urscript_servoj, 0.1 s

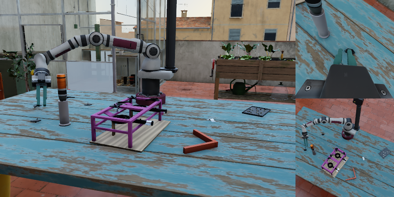R joints 58 72 45 23 84 -140, 434 -387 75, 59 36 -72, 59 -80 8, 13. Camera 1343 339 364, -94 -25 -24, -26 97 1
servoj([1.0191, 1.2609, 0.7862, 0.3936, 1.4653, -2.4490])
rq_move(213)

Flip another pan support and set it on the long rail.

servoj([1.0637, 1.3908, 0.6418, 0.4949, 1.4835, -2.4502])
